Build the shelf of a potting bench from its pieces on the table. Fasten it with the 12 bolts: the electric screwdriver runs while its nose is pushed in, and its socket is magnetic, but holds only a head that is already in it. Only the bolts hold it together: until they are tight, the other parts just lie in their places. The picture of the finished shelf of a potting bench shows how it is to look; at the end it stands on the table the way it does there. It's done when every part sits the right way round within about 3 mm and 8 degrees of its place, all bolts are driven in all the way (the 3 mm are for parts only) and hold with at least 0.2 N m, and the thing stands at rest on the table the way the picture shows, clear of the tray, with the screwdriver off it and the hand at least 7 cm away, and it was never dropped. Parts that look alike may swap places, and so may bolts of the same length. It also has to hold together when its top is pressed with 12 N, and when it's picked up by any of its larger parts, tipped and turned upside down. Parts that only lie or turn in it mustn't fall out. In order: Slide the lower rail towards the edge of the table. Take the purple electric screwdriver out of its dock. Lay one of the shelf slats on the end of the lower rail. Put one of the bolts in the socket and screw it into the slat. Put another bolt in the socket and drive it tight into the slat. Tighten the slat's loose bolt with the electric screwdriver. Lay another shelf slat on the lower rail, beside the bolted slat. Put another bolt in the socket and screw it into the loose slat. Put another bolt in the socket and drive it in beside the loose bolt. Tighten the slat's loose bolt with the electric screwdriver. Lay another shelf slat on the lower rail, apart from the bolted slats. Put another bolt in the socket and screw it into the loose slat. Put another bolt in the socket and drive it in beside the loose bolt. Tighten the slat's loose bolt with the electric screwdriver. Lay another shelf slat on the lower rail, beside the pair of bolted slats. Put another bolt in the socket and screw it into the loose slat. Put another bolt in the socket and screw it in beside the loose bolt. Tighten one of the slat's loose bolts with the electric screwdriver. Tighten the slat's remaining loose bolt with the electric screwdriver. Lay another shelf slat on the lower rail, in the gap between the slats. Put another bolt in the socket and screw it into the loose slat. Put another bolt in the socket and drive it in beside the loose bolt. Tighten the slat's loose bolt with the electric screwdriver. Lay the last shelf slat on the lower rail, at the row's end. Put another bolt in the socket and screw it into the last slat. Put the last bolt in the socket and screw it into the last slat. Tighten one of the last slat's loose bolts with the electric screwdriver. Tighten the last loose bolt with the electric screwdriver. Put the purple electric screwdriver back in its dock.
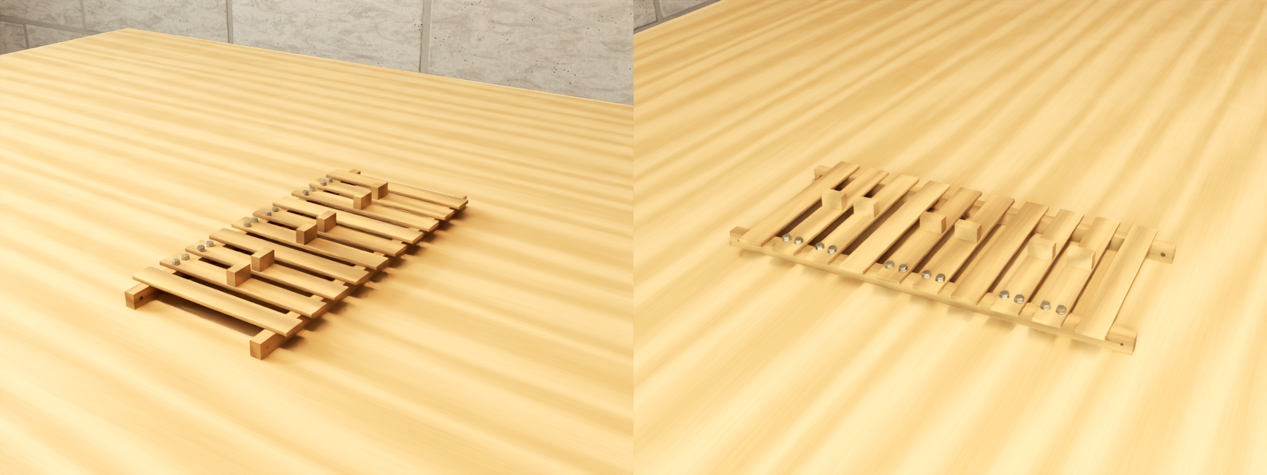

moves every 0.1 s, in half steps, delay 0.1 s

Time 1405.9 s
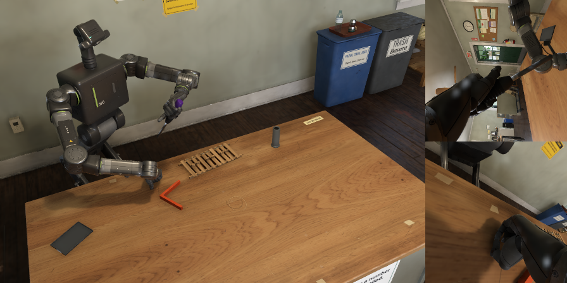C537 R411807582500600501489499599000t518540604i519553606m507543571r490540564l479539558e344737551 L450715579530558424576534556000t565404579i521471573m505473563r489475557l471455574e457724699

R497470502i503487492m500500497r500500497
R498472504m500500497l500500498
R499480503t502514491m500500497r500500497l500500498
Rm500500497l500500498
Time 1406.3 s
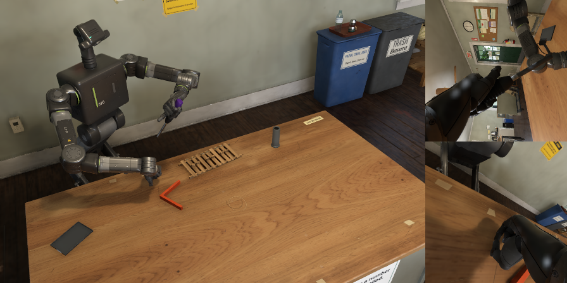C537 R411802582500600501489499599000t518540605i519553607m507544568r490540561l479540555e343734550 L450715579530558424576534556000t565404579i521471573m505473563r489475557l471455574e457724699

Rm500500497r500501497l500501498
R498498501m500500497l500501498
Rm500501498r500501498e504492500
Rm500501498r500501498l500501498
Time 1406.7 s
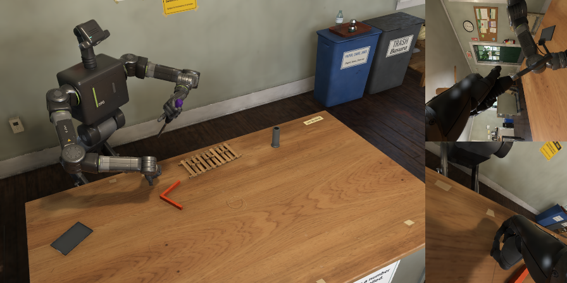C537 R411801582500600501489499599000t518540605i519553607m507544564r490541558l479541552e343734550 L450715579530558424576534556000t565404579i521471573m505473563r489475557l471455574e457724699

hold
Rr500501499
Rr499501499
hold
hold
Ri503487491r500501500
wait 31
Rt501514492
hold
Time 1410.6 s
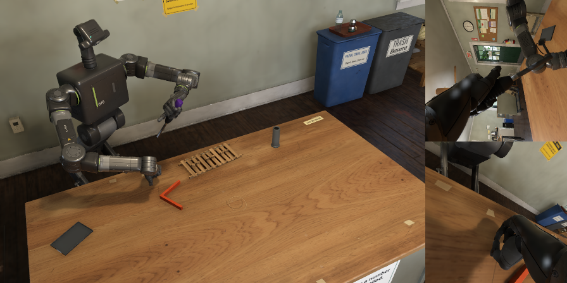C537 R411801582500600501489499599000t518540605i519553607m507545563r490543556l478542551e344733550 L450715579530558424576534556000t565404579i521471573m505473563r489475557l471455574e457724699

hold
hold
hold
R498494501
R498480501
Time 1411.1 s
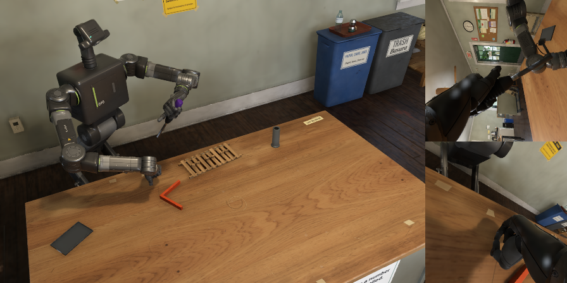C537 R411801582500600501489499599000t518541605i519553607m507545563r490543556l478542551e344733550 L450715579530558424576534556000t565404579i521471573m505473563r489475557l471455574e457724699

R497466499501500497500
R496460493501500486500
R493460488503502473500
R489464485505504465500
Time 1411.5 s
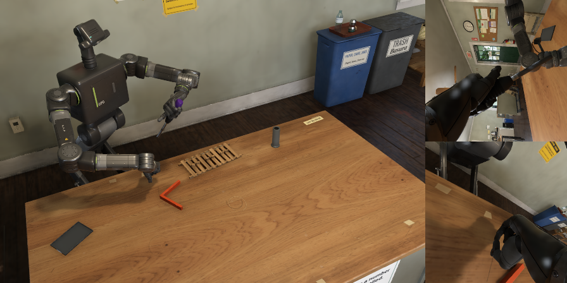C537 R411796581505600501489500599000t518541605i519553607m507545563r490543556l478542551e341731548 L450715579530558424576534556000t565404579i521471573m505473563r489475557l471455574e457724699

R489466485507504461500 L496500500
R489468485507504461500 L492512493
R492468486507504461500 L485526483
R492470486507504461500 L479544468
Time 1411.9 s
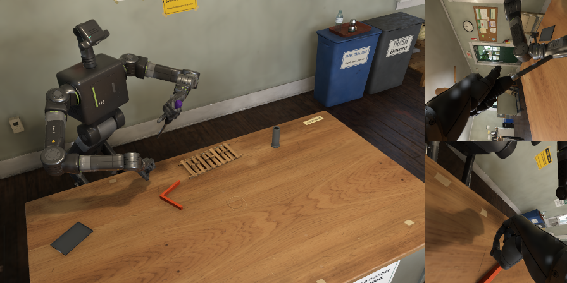C537 R410789578531595505492498600000t518541605i519553607m507545563r490543556l478542551e327731544 L449717578530558424576534556000t565404579i521471573m505473563r489475557l471455574e457724699

R493472483506504459500i503486490 L475558457
R493470483506504459500 L469570446500500500500
R495470484506504459500e439502498 L464574442
R495470487507504461500 L464572447
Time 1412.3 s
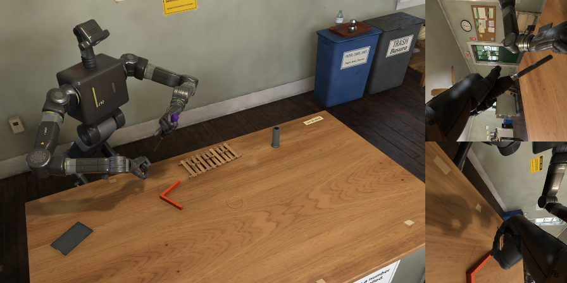C537 R410783575556583508494495600000t518541605i519553607m507545563r490543556l478542551e313732543 L444729569530558424576534556000t565404579i521471573m505473563r489475557l471455574e454730693

R495472487507504464500 L467568455e479530464
R495476491505504472500 L474550471
R497484495502502480500 L479540487
R498490501 L483526498
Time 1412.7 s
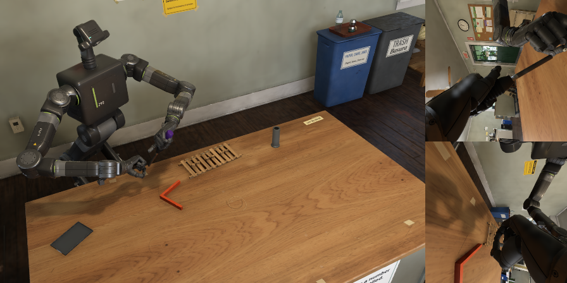C537 R409777572573568509495492600000t518541605i519553607m507545563r490543556l478542551e303733543 L438742560530558424576534556000t565404579i521471573m505473563r489475557l471455574e450736685

R499494503500500496500 L484522505
hold
hold
L499496503
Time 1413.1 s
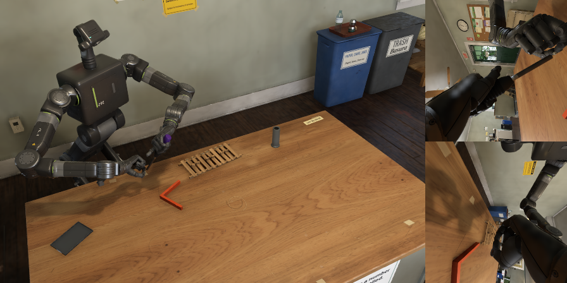C537 R409777572575566509495492600000t518541605i519553607m507545563r490543556l478542551e301733544 L436746560530557424576534556000t565404579i521471573m505473563r489475557l471455574e449739685

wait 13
Rt502513491
hold
hold
hold
hold
L497498502
L490502503
L485506502
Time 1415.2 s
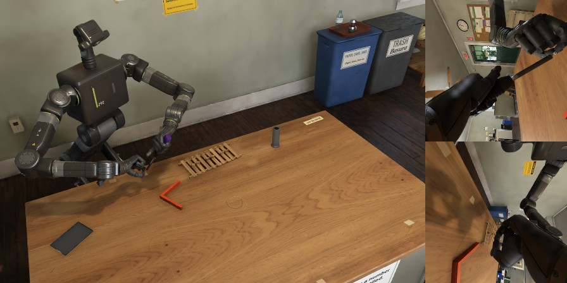C537 R409777572575566509495492600000t518540605i519553607m507545563r490543556l478542551e301733544 L435746560530557424576534556000t565404579i521471573m505473563r489475557l471455574e449739685

R499496503 L486506504
hold
L498498504
hold
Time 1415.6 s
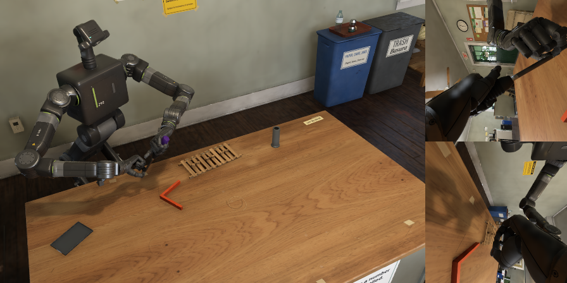C537 R409777572575566509495492600000t518540605i519553607m507545563r490543556l478542551e301733544 L433748560530557424576534556000t565404579i521471573m505473563r489475557l471455574e448740685

hold
hold
hold
hold
hold
L498498504
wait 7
L500498504
L503498505
L502498503
L500496500
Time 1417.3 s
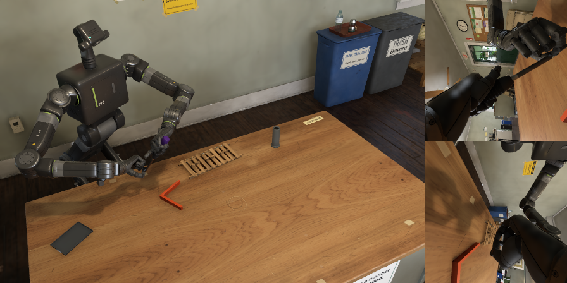C537 R409777572575566509495492600000t518540605i519553607m507545563r490543556l478542551e301733544 L434748560530558424576534556000t565404579i521471573m505473563r489475557l471455574e448740685

L498496497
L499496494
L502498496
L505498501
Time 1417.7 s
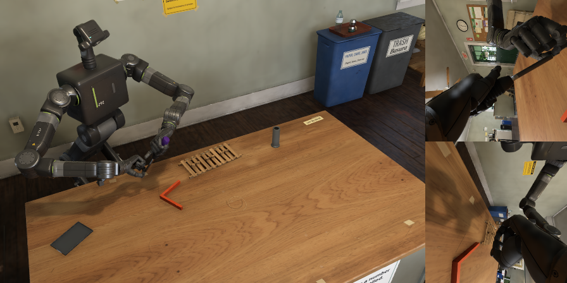C537 R409777572575566509495492600000t518540605i519553607m507545563r490543556l478542551e301733544 L434748559530558424576534556000t565404579i521471573m505473563r489475557l471455574e448740684

L506500506
L503498510
R499500503 L501496509
L498496508
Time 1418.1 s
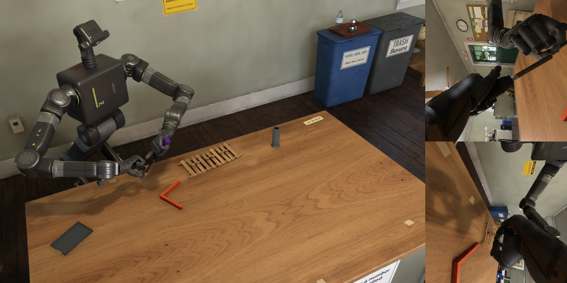C537 R409777572575566509495492600000t518540605i519553607m507545563r490543556l478542551e301733544 L434748559530558424576534556000t565404579i521471573m505473563r489475557l471455574e448740684

L496494505
R499496503 L495494503
L496494500
L495496499
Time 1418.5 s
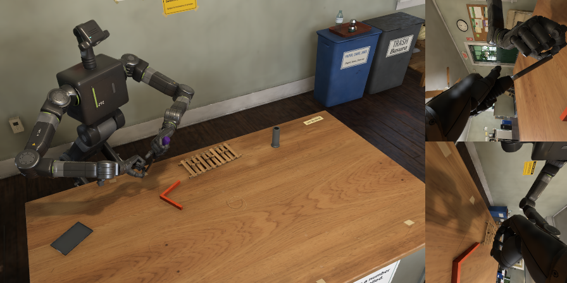C537 R409777572575566509495492600000t518540605i519553607m507545563r490543556l478542551e301733544 L434748560530558424576534556000t565404579i521471573m505473563r489475557l471455574e448740685

L499496498
L502498499
L504498502
hold
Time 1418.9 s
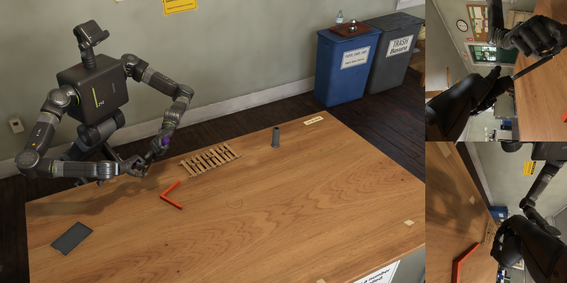C537 R409777572575566509495492600000t518540605i519553607m507545563r490543556l478542551e301733544 L434748559530558424576534556000t565404579i521471573m505473563r489475557l471455574e448740684

L501496506
L500496507
L498494508
L496494505
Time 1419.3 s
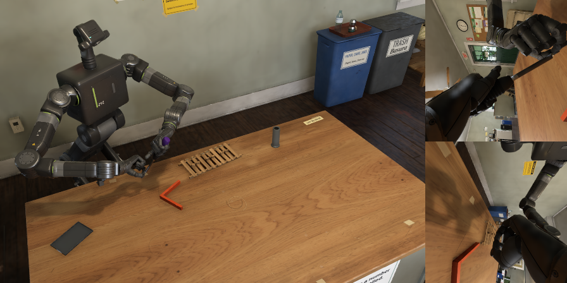C537 R409777572575566509495492600000t518540605i519553607m507545563r490543556l478542551e301733544 L434748559530557424576534556000t565404579i521471573m505473563r489475557l471455574e448740684

L497494502
L497494499500500500500
hold
hold
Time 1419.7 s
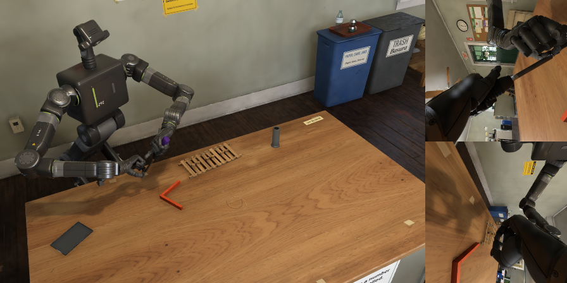C537 R409777572575566509495492600000t518540605i519553607m507545563r490543556l478542551e301733544 L434748559530557424576534556000t565404579i521471573m505473563r489475557l471455574e448741684

L498496504
hold
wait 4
L500496504
L501498509
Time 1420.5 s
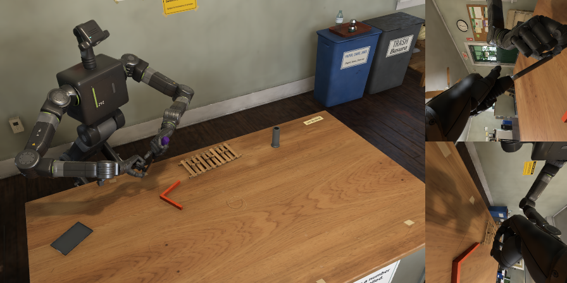C537 R409777572575566509495492600000t518540605i519553607m507545563r490543556l478542551e301733544 L433748559530557424576534556000t565404579i521471573m505473563r489475557l471455574e448741684

L503500512e505496509
L502500508
L504500502
L501500497
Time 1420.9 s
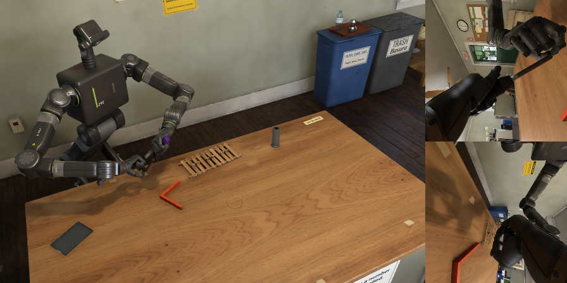C537 R409777572575566509495492600000t518540605i519553607m507545563r490543556l478542551e301733544 L434748560530557424575535556000t565404579i521471573m505473563r489475557l471455574e448740685

L499500494
L495498496
L494496501
hold
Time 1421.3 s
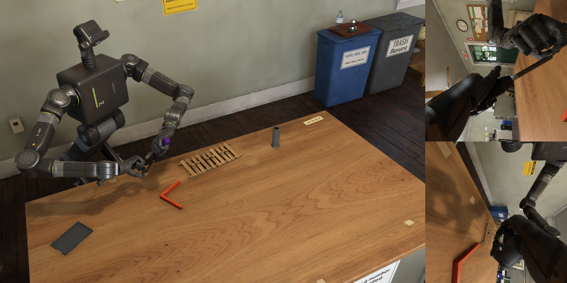C537 R409777572575566509495492600000t518540605i519553607m507545563r490543556l478542551e301733544 L434749559530557424576534556000t565404579i521471573m505473563r489475557l471455574e448740684

L498494508
L499496510
hold
L501498506
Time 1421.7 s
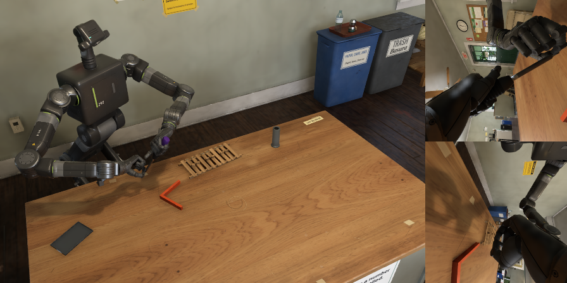C537 R409777572575566509495492600000t518540605i519553607m507545563r490543556l478542551e301733544 L434748560530558424576534556000t565404579i521471573m505473563r489475557l471455574e448740685

L502498503
L503498501
L501498497
L498498497
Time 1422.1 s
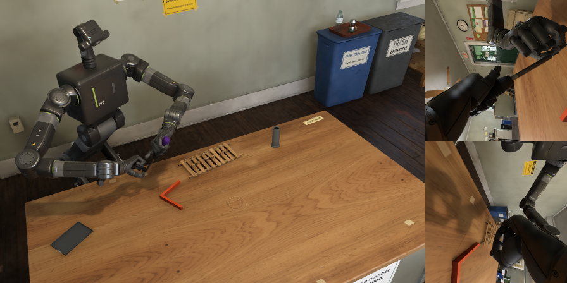C537 R409777572575566509495492600000t518540605i519553607m507545563r490543556l478542551e301733544 L434749560530558424575535556000t564404579i521471573m505473563r489475557l471455574e448740685

L497496499
L498494504
L497494506
L498494508
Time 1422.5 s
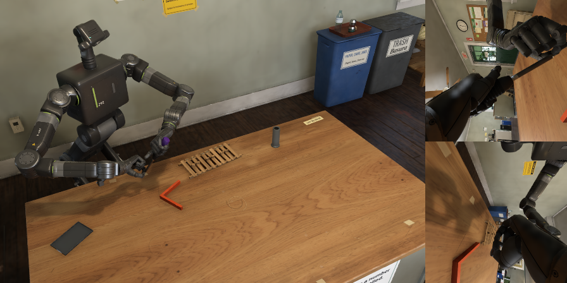C537 R409777572575566509495492600000t518540605i519553607m507545563r490543556l478542551e301733544 L434748559530558424576534556000t565404579i521471573m505473563r489475557l471455574e448740684

L501496509
hold
L502498503
L501498502
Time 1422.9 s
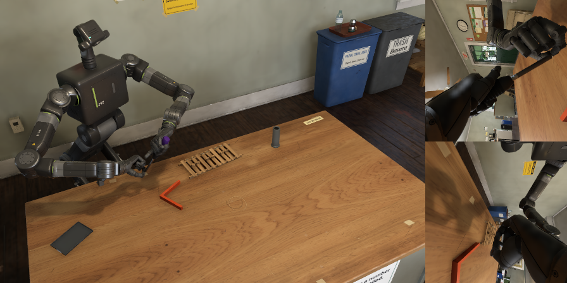C537 R409777572575566509495492600000t518540605i519553607m507545563r490543556l478542551e301733544 L434748560530557424576535556000t564404579i521471573m505473563r489475557l471455574e448740685

L500498500
L501498502
hold
hold
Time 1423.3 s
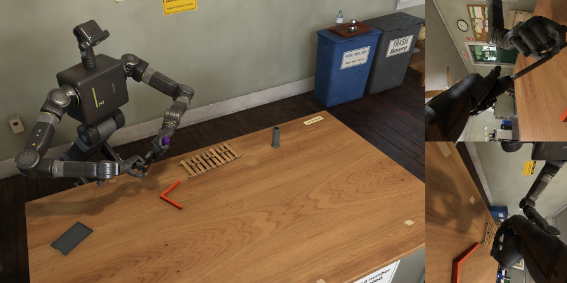C537 R409777572575566509495492600000t518540605i519553607m507545563r490543556l478542551e301733544 L434748560530558424575535556000t564404579i521471573m505473563r489475557l471455574e448740685

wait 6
L498498504
R499496503500498500500 L495498503499502498500
R499496503504494500500 L494498501496508500500
R499496503509488499500 L495496499493514500500e500498500
R501496502513480499500 L495496499488518500500
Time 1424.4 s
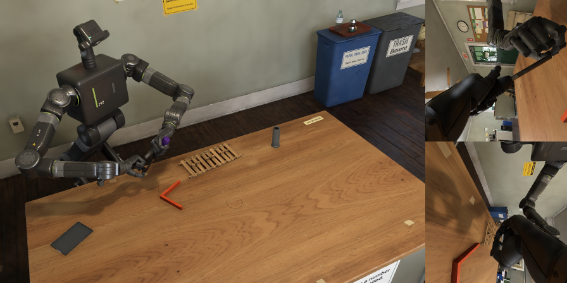C537 R409777572575566511493491599000t518540605i519553607m507545563r490543556l478542551e302733544 L433748559528557423576535554000t564404579i521471573m505473563r489475557l471455574e448741685

R501496502515476498500 L492492498485522502500
R501496502515474498500 L492494498483526503500
R501494502515474498500 L490492499482528501500
R500494500515474498500 L490492499482526501500
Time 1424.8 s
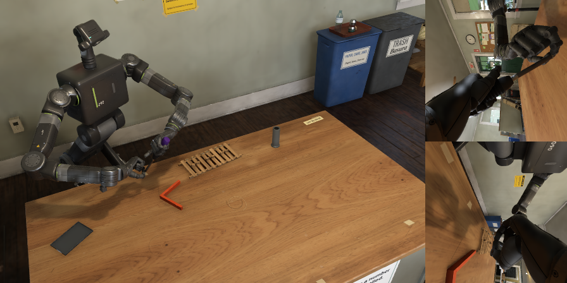C537 R409777573572563528479482596000t518540605i519553607m507545563r490543556l478542551e307737545 L432748558516550415583541539000t565404579i521471573m505473563r489475557l471455574e445745683

R501496502512478497500 L493492500484520500500
R501496502508486498500 L496494500491512501500
hold
hold
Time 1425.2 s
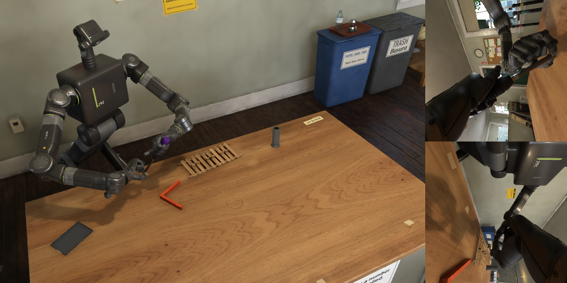C537 R409776573568559543465474590000t518540605i519553607m507545563r490543556l478542551e314740546 L430746557503542409587544523000t565404579i521471573m505473563r489475557l471455574e440750680

hold
L499498503
hold
R501496502501498502500 L499498503497500499500
R498496501503494501500 L498498504496506500500
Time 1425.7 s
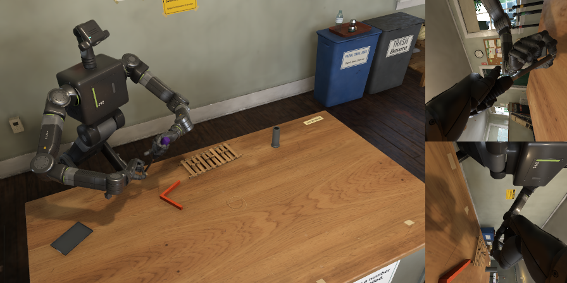C537 R409776573568559544464474590000t518540605i519553607m507545563r490543556l478542551e314740546 L430746557502542409587544522000t564404579i521471573m505473563r489475557l471455574e440750679

R498496501507488500500 L495496503491512501500
R500496500512480497500e540520514 L492494502487520501500
R500498500515476498500 L492494502484524500500
R501500502515472498500 L492492502482526501500
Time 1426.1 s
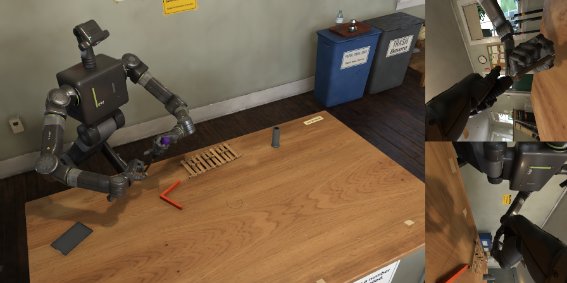C537 R409776573564555554456469584000t518540605i519553607m507545563r490543556l478542551e318742547 L429745557493536407588546511000t564403579i521471573m505473563r489475557l471455574e438751677

R500498500515472498500 L492492502482526501500
R501496502515474498500 L490490503485526502500
R501496502512480500500 L490492503488522500500
R499498503507490500500 L495494503493512500500
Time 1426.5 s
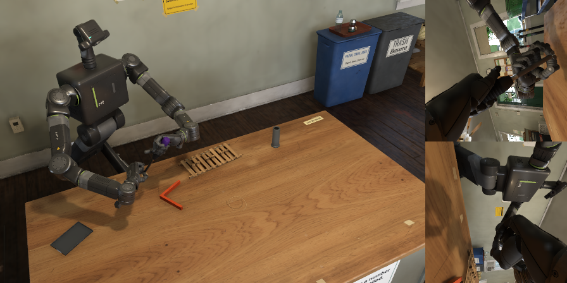C537 R409776573553547570441461571000t518540605i519553607m507545563r490543556l478542551e330744550 L426744557476525406587547490000t564404579i521471573m505473562r489475557l471455574e434750670

R499496503
hold
hold
hold
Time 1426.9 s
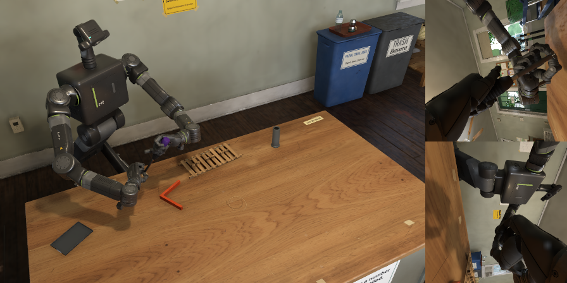C537 R409776573551546573439459568000t518540605i519553607m507545563r490543556l478542551e333745551 L426744557473522406587547486000t564404579i521471573m505473562r489475557l471455574e434748668

L499498503
hold
L498500504
L496502505
Rt501513492i503487490
Rt500506497i501493496 L498500504
R501496502t499500500i500499500
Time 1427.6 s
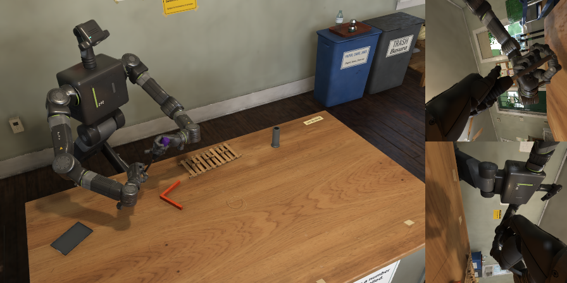C537 R409776574551546573439459568000t519540605i519553607m507545563r490543556l478542551e333745551 L426744557473523406587547486000t564404579i521471573m505473562r489475557l471455574e434749668

Rt500499500i500501500
Rt500498500i500502500
Rt500497499i500503499
Rt500496500i500504500
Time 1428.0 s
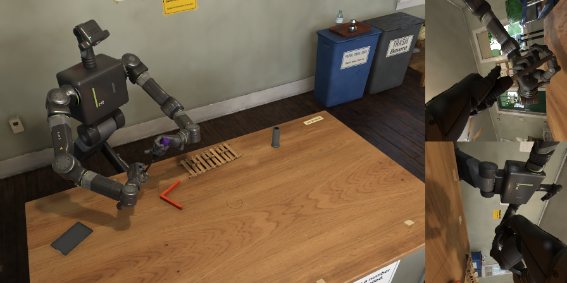C537 R409776573551546573439459568000t519539606i519553607m507545563r490543556l478542551e333745551 L426745557473523407587547486000t565404579i521471573m505473562r489475557l471455574e434749668

Rt500495500i500505500
Rt500497500i500504500
Rt499499500m500500501r500499501l500500501
Ri499501500m500499506r500498504l500499504
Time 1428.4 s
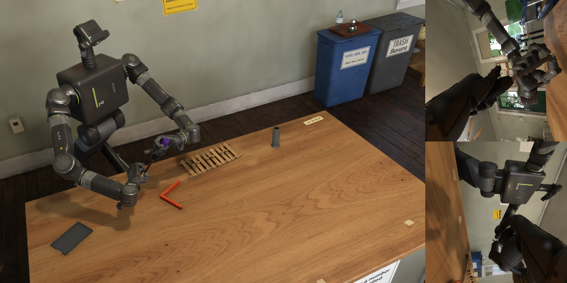C537 R409776573551546573439459568002t519534605i519559607m507545563r490543556l478542551e334745551 L426745557473523406587547486000t565404579i521471573m505473563r489475557l471455574e434749668

Rt499500501i499501501m500498507r500499503l501497504
Rm499499507r500498506l500499504
Rm499500506r500500504 L499496503502500499500
Rm500500502r500500504l500500502
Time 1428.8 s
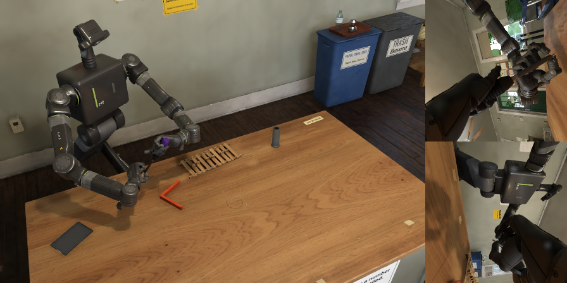C537 R409776573551546573439459568002t518534606i518560608m507543569r490541560l478540555e334745551 L426745557473522406587547486000t565404579i521471573m505473563r489475557l471455574e433749668

Rm500500502r500500502
Rm500501502r500500502l501500502 L500496504
Rr500500502
Rr500500502l500500502
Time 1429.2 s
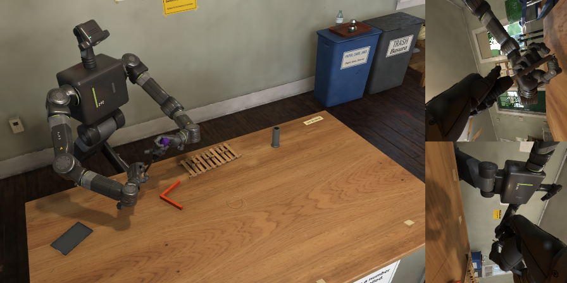C537 R409776573551546573439459568003t518534606i518560608m506543573r490541564l478540557e334745551 L426745557473523406587547486000t565404579i521471573m505473563r489475557l471455574e434749668

hold
Rr500499501
hold
Rl501499501
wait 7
R494504501 L504488502
R485510497 L511480503502498499500
R481502488498504504500 L519480517502492496500
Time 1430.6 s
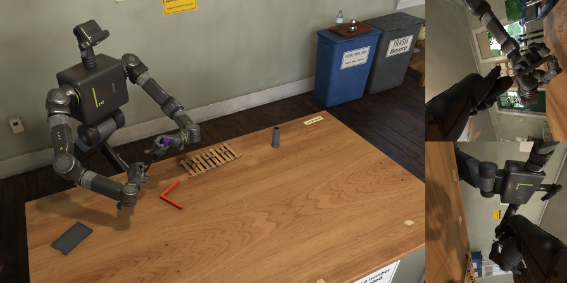C537 R409776573551546573439459568003t518534606i518560608m506544574r490540566l479539560e333745551 L426744557473523407587547486000t565404579i521471573m505473563r489475557l471455574e434749668

R486490480498508508500 L526490536504486491500
R505490488496516516500 L531500561505478485500
R524500505494524522500 L536504574506472483500
R533508518493530525500e483498494 L537510580506470483500
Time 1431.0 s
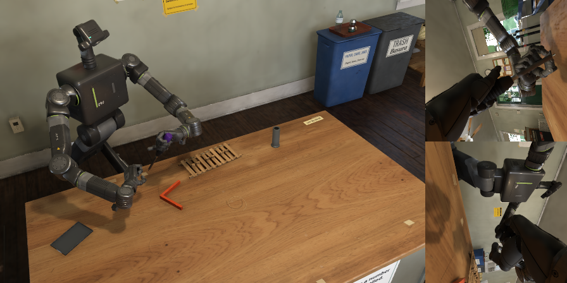C537 R407777570552550569446457572003t518534606i518560608m506544574r490540566l479539560e330744550 L431742563483526405591542495000t565404579i521471573m505473563r489475557l471455574e438750677

R533512520494532526500 L539512579507470480500
R533512520494532526500 L537512576507468480500
R533512520494532526500 L537510576507468480500
R534512519494532526500 L537510576508468482500
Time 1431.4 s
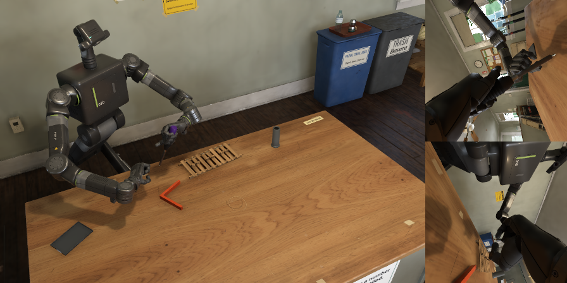C537 R413779573555562556470453583003t518534606i518560608m506544574r490540566l479539560e327744549 L440745578507531405594529517000t565404579i521471573m505473563r489475557l471455574e444754698

R536510518494532526500 L538508573508470482500
R535510517494532526500e499490494 L537510571508470482500
R535510517494530526500 L536512574509468479500
R535512517493530525500 L536514574509468479500e504468586
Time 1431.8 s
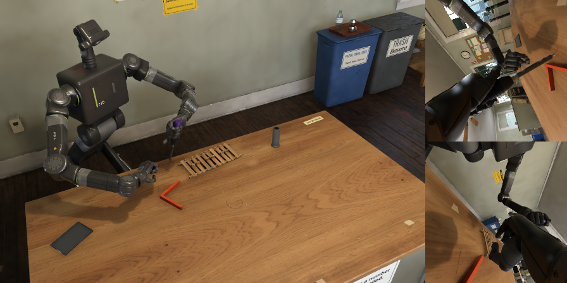C537 R421783576553574542497453588003t518534606i518560608m506544574r490540566l479539560e325743549 L448748592531533411591516538000t565404579i521471573m505473563r489475557l471455574e447749718

R536510518493530525500 L533514573507468480500
R534510519493532525500 L533516573508468482500
R535510517494532526500 L532518571508470482500
R535512517494532526500 L528524560507474484500
